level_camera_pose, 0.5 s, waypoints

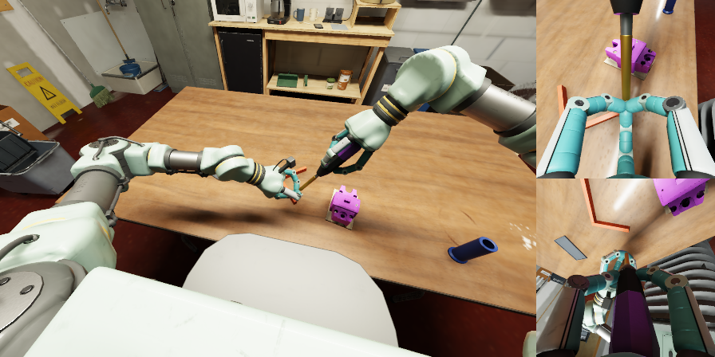R 161 335 324, -48 87 -2, 3 -1 -100, 25, tips 0 -17 145, 20 13 146, -17 11 145. L 93 463 319, 79 61 7, 37 -37 -85, 0, tips 0 8 132, 7 -4 132, -7 -4 132. Base. Camera 568, 0 78 63, 100 0 0
R540584331452587498503499400025t500500500i500500500m500500500 L523616330579561507537463415000t500500500i500500500m500500500 B500500500

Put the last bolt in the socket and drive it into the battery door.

R540584330451587499549526417010t503520489i464481473m531488480 Lt500497498i496504497m505502497
